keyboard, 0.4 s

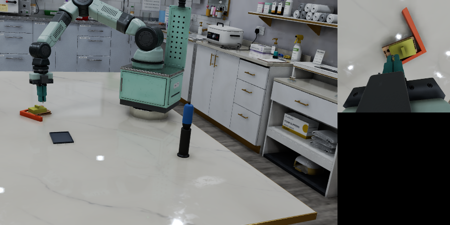R -539 528 1779, 7 99 -9, -78 0 -62, 6. Camera 598, 3 29 96, 100 -10 0

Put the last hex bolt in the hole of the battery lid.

> a8 f2 w6 k1 l1 x6
